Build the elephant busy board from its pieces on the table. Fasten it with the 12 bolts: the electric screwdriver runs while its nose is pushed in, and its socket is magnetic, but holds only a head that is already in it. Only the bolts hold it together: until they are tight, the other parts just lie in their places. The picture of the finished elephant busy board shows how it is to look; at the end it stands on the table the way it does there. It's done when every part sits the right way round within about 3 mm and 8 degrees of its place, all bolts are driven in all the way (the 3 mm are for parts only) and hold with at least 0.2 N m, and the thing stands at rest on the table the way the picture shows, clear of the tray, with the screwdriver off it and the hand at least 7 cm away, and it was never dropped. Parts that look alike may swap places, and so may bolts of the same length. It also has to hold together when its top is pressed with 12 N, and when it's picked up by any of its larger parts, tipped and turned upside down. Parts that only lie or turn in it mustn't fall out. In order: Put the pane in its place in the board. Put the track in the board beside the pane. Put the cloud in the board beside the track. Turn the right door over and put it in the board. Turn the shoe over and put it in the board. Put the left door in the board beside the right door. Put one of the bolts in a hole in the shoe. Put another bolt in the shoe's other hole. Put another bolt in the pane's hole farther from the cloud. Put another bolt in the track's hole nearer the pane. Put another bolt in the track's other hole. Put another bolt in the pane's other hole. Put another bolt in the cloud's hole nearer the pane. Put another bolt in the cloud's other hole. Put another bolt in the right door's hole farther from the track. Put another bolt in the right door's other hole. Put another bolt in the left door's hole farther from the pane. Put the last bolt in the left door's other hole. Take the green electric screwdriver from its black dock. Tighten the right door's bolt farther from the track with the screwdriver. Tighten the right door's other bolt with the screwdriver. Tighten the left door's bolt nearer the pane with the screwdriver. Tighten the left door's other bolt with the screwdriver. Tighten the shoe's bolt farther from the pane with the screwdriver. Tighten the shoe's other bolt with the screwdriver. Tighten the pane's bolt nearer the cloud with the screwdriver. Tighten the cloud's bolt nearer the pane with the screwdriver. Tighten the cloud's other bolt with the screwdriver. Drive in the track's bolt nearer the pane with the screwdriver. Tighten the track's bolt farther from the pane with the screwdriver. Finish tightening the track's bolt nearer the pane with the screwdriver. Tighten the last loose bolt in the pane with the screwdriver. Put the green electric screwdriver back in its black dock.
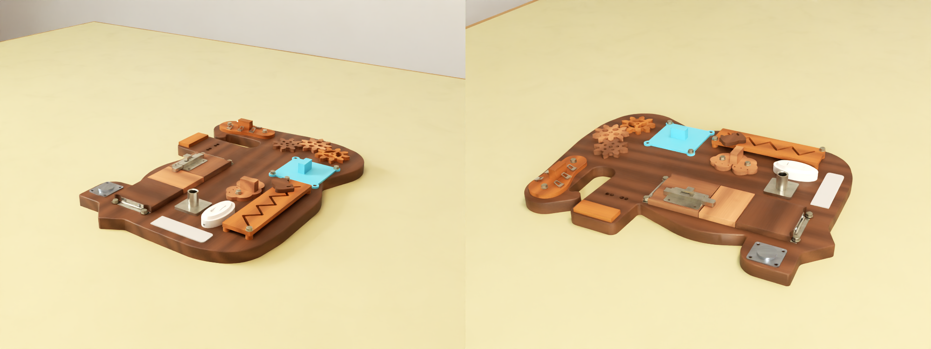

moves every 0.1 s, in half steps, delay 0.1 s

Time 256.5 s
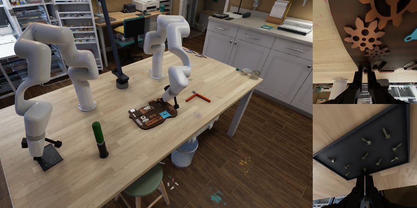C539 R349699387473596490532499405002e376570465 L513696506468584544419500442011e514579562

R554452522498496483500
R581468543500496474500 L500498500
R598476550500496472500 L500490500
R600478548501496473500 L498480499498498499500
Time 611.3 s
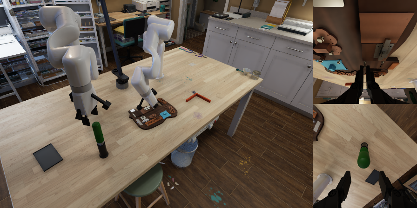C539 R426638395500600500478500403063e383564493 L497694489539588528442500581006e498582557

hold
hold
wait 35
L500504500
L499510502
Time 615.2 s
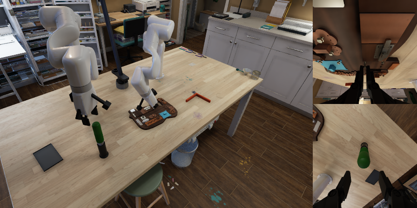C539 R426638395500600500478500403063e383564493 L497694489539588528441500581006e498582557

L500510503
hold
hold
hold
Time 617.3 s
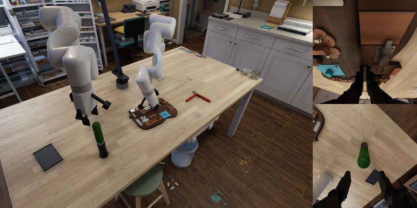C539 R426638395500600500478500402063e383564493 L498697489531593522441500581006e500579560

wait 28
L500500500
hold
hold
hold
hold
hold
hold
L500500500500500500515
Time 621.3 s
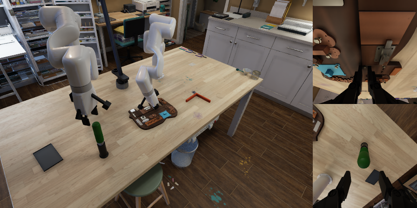C539 R426638395500600500478500403063e383564493 L498697489531593522441500581011e500579560

R513520500
R523542500
R520556501
R510556497
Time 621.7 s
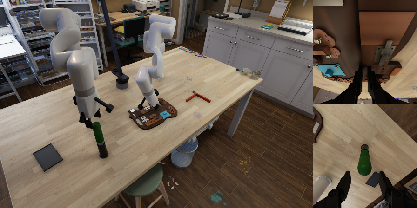C539 R429645395500600500478500402063e383564490 L498697489531593522441500581011e500579560

R503554500 L500494500
R503554502 L500488500
R502546501 L498482499
R500536500 L500484500
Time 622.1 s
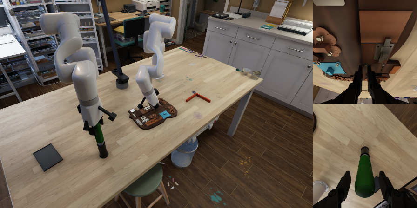C539 R430656395500600500478500402063e383564487 L498695489531593522442500581011e500578561

R498522499
R497512500 L502498501
R500504500
R500502500
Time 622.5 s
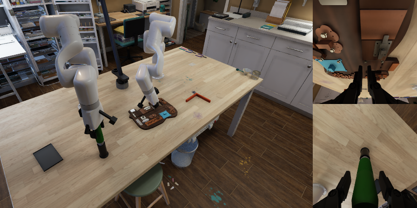C539 R429659395500600500478500402063e383564486 L498694489531593522442500581011e500578562

R500502500
R500504500
hold
hold
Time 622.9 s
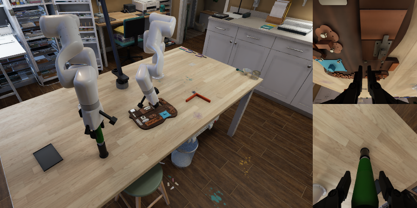C539 R429659395500600500478500402063e383564486 L498694489531593522441500581011e500578562

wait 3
R498498499500500500460
R498500499500500500460
R500500500500500500460
hold
R500500500500500500460
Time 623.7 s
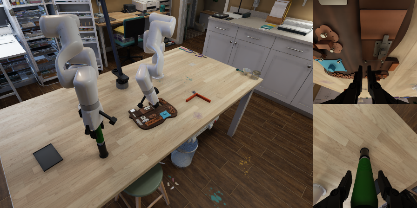C539 R429659395500600500478500402044e383564486 L498694489531593522441500581011e500578562

R500500500500500500460
R500500500500500500463
hold
hold
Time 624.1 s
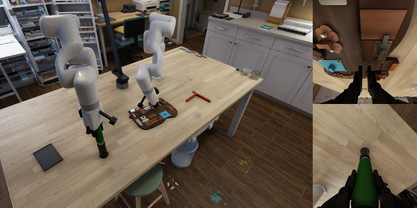C539 R429659395500600500478500402037e383564486 L498694489531593522441500581011e500578562

hold
hold
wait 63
R500494500 L498496499497498500500
R499472502 L491484498487490497500
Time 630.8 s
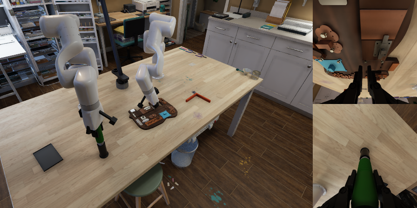C539 R429659395500600500478500402037e383564486 L497694489530593521441501580011e500578562

R499446502 L482472496474480495503
R501424498 L471476492455468492500
R502418497 L467490490441456491489
R502416497 L462498490434450493500
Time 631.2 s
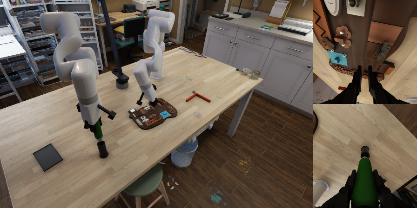C539 R429645395500600500478500402037e383564490 L492690487534594498423529558014e498573571

R507422501500502500500 L459496488432450499500
R521444512500508500500 L462496490435454508500
R540460524500514500500 L462496493437456512500
R557482537500520500500 L463494491439460516500
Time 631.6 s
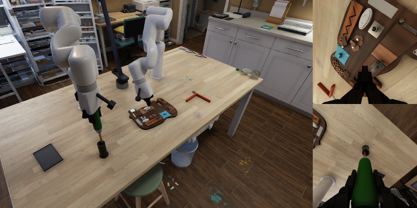C539 R433636398500600500473500404037e383564492 L485689485535589471411541518000e495570578

R564502545500524500500 L465496493444464519500
R569516555500524500500 L469496494447466522500
R575518567500522500500 L465496493446468526500
R570516579500522500500 L465496493446470529500
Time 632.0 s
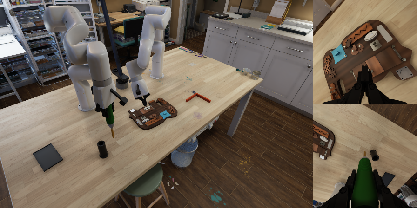C539 R447638409499600500457500410037e384564494 L478688484532578446405527482000e493569579

R561516587498520499500e503502541 L472498493452474528500
R557518599500518500500 L474506495459478526500
R542518602500516500500 L484524498474486517500
R532518604500514500500 L493536499485492509500
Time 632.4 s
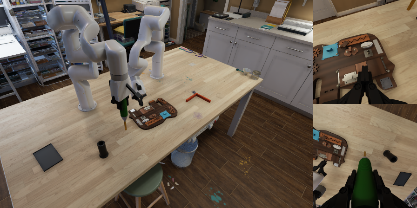C539 R459643431500600500444500417037e384564503 L473691483529566430407501462000e490570577

R524516608500512500500 L498524499
R514516611500510500500
R507514610500508500500e477518574
R501512608500506500500
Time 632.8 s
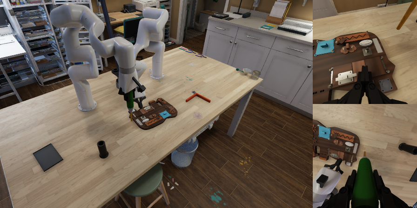C539 R462646451500600499439499421037e380567517 L473693483529564429408500462000e489571575

R493510609500506500500
R489508598501506498500
R492512575
R494512543502502501500
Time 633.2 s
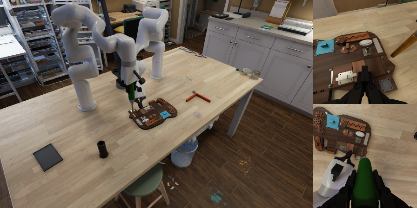C539 R461649470500600499436500423037e372572530 L473693483529564429408500462000e489571575

R495510519
R498502509
R498500503
R498500503
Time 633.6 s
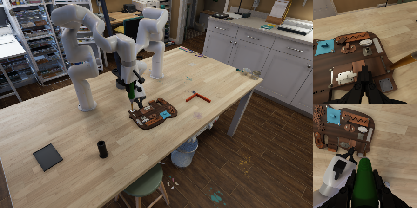C539 R460650473499600500436499423037e371573530 L473693483529565430408500462000e489571575

hold
hold
R500496500
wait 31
L500504500
L499510502
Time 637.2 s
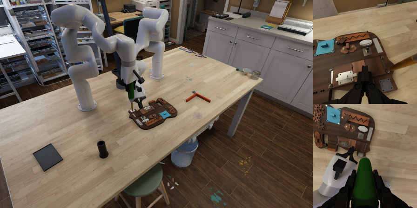C539 R459651473499600500436499423037e370573531 L473693483529565430408500462000e489571575

L500516503
L500516500
L500516500
L500514500
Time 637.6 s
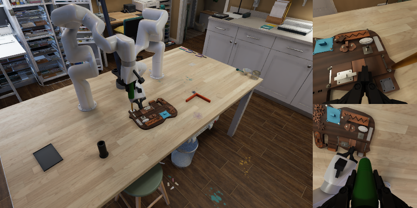C539 R459651473499600500436499423037e370573531 L473696483529564429408500462000e488573573

L502518501
L502522501
L502524501502500501500
hold
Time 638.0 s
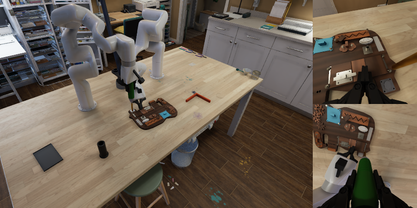C539 R459651473499600500436499423037e370573531 L473696483530564429408500461000e488573573

hold
hold
hold
L500522500
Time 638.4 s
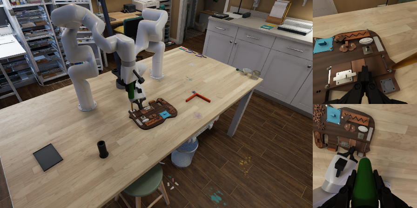C539 R459651473499600500436499423037e370573531 L473696483530564429408500461000e488573573

hold
hold
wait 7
Le528510474
hold
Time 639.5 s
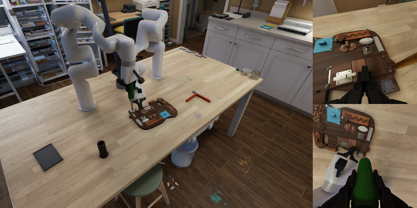C539 R459651473499600500436499423037e370573531 L473696483530564429408500461000e490573572

hold
hold
L500518503
hold
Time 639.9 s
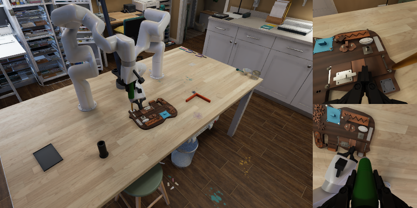C539 R459651473499600500436499423037e370573531 L473696483530564429408500461000e491573571

hold
hold
hold
hold
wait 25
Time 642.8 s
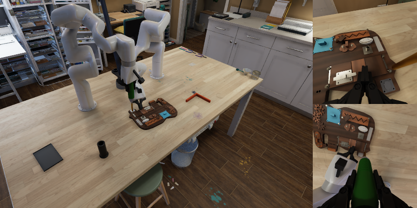C539 R459651473499600500436499423037e370573531 L473696483530564429408500461000e491573571

hold
hold
hold
hold
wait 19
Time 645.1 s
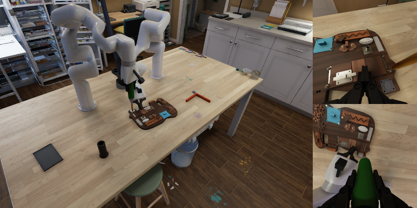C539 R459651473499600500436499423037e370573531 L473696483530564429408500461000e491573571

hold
hold
hold
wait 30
R500504500
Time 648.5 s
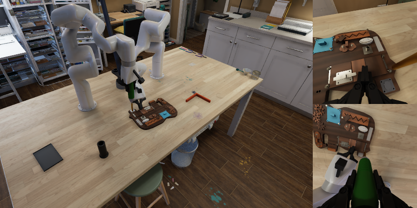C539 R459651473499600500436499423037e370573531 L473696483530564429408500461000e491573571

R498518503
R495534503
R495528503
R497512500
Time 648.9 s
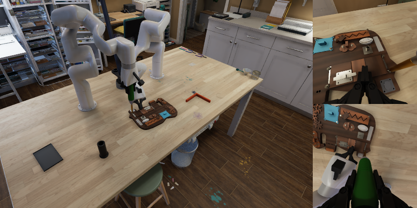C539 R459656474499600500436499423037e370573530 L473696483530564429408500461000e491573571

hold
hold
hold
hold
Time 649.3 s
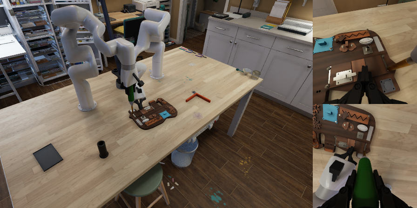C539 R459656474500600499436499423037e370573531 L473696483530564429408500461000e491573571

hold
R503500500
R507500498
R508498499
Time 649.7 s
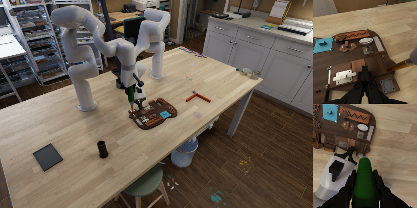C539 R459656474499600500436499423037e371572530 L473696483530564429408500461000e491573571

hold
hold
hold
hold
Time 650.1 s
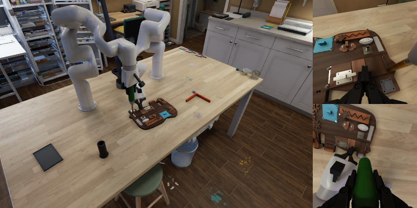C539 R460656474498600500436499423037e372572529 L473696483530564429408500461000e491573571

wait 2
R501502498
R501504498
R501506498
R501508498
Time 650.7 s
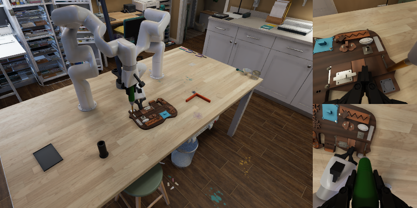C539 R460657474498600500436499423037e372572529 L473696483530564429408500461000e491573571

hold
hold
R500508500
hold
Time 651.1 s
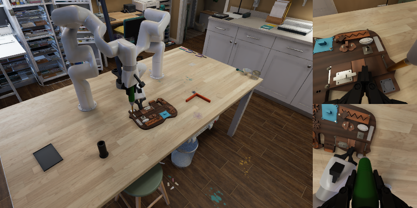C539 R460657474498600500436499423037e372572529 L473696483530564429408500461000e491573571

hold
hold
R500508500
hold
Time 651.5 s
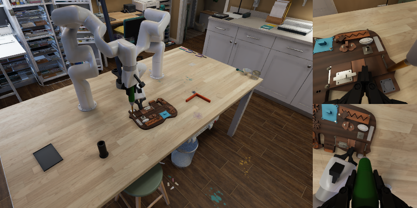C539 R460657474498600500436499423037e372572529 L473696483530564429408500461000e491573571

R500508500
R500508500
hold
R500508500
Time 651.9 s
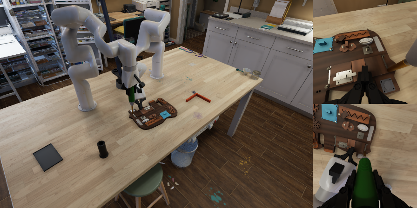C539 R460657474498600500436499423037e372572528 L473696483530564429408500461000e491573571

hold
R500508500
hold
R500508500
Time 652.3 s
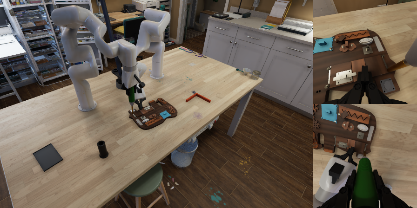C539 R460658474498600500436499423037e372572528 L473696483530564429408500461000e491573571

hold
R500508500
hold
R500510500
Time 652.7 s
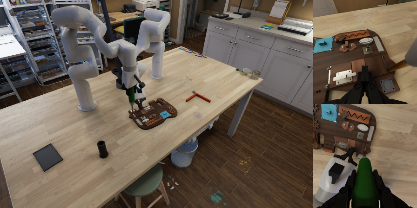C539 R460658474498600500436499423037e372572528 L473696483530564429408500461000e491573571

hold
hold
hold
hold
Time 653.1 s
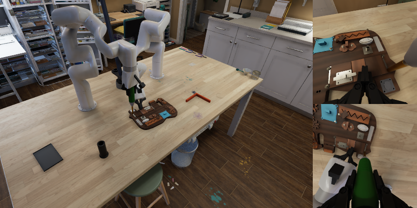C539 R460658474498600500436499423037e372571528 L473696483530564429408500461000e491573571

hold
hold
hold
R499508502
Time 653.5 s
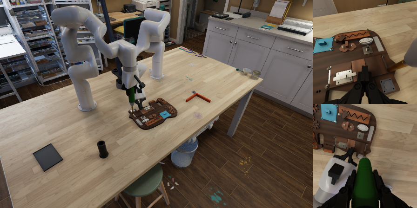C539 R460658474498600500436499423037e372571528 L473696483530564429408500461000e491573571

hold
hold
R500508500
hold
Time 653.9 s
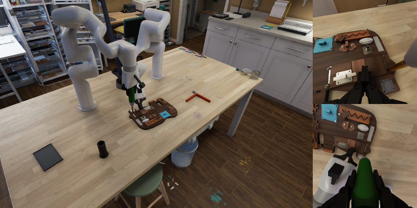C539 R460658474498600500436499423037e372572528 L473696483530564429408500461000e491573571

hold
hold
R499510502
hold
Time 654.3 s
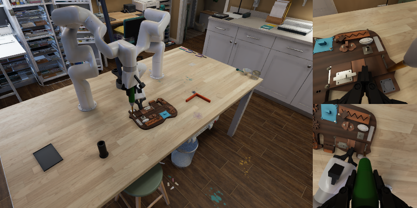C539 R460658474498600500436499423037e372571528 L473696483530564429408500461000e491573571

R500508500
hold
hold
hold
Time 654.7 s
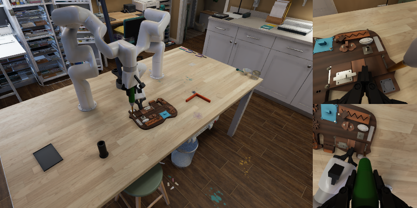C539 R460658474498600500436499423037e373571528 L473696483530564429408500461000e491573571

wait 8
Re447466389
R499506502
R498508499
R499492502
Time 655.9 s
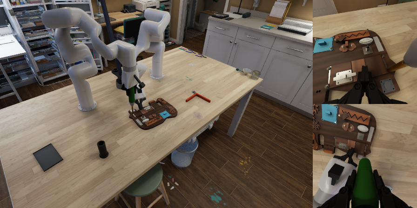C539 R460658474499600499436499423037e366567515 L473696483530564429408500461000e491573571

R497488500
R499484502
hold
hold
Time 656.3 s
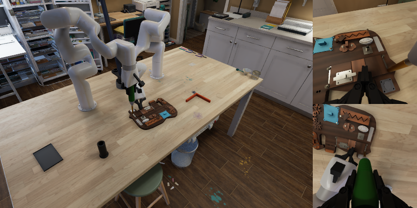C539 R460656474500600499436499423037e365568515 L473696483530564429408500461000e491573571

hold
hold
hold
hold
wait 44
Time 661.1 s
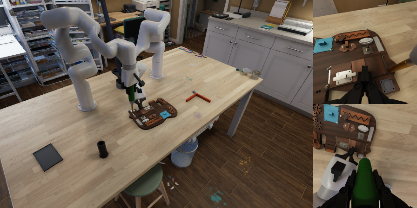C539 R460656474499600500436499423037e365567515 L473696483530564429408500461000e491573571

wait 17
R500496500
R502486497
R505470494
R515464478
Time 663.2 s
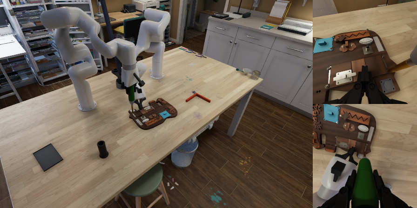C539 R460654474500600500436499423037e365567515 L473696483530564429408500461000e491573571

R524472463
R523486462
R515494474
R509500489
